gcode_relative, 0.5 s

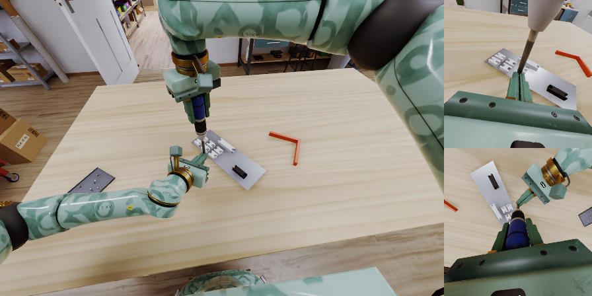R 514 12 250, 1 0 -100, -48 88 0, 33. L 504 17 76, 80 -44 -40, -48 -88 0, 1. Base. Camera 179 -9 519, 62 -8 -78, -12 -99 0

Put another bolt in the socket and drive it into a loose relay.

T1 G91 G1 X-0.3 Y-0.1 Z0.3 A0.0 B0.1 C-0.6 S23.0
T2 G91 G1 X-0.3 Y0.0 Z0.4 A0.0 B0.0 C0.0 S0.4
